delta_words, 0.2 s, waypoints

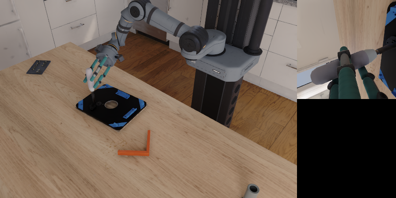R -272 725 1002, -37 28 -89, -37 83 42, 45. Base. Camera 1651, 0 64 77, 100 0 0

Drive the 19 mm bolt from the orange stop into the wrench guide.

R down 7 near 1 tipaway 0 close 14
